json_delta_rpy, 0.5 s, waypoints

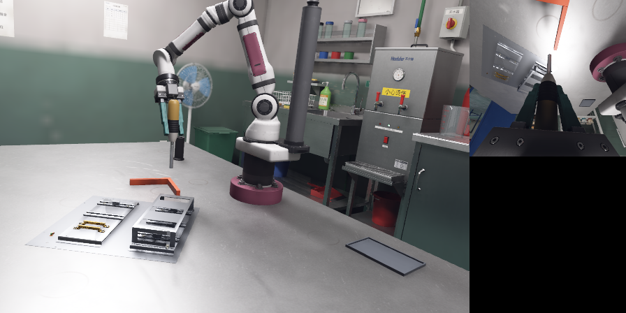R 259 -94 198, 6 53 -85, -99 13 1, 33. Camera 711 862 376, -57 -79 -22, -82 56 10

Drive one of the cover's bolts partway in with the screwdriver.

{"arm": {"position": {"x": 44.3, "y": 83.9, "z": -23.9}, "rotation": {"roll": 0.6, "pitch": -0.7, "yaw": 13.7}, "grip": 0.01}}
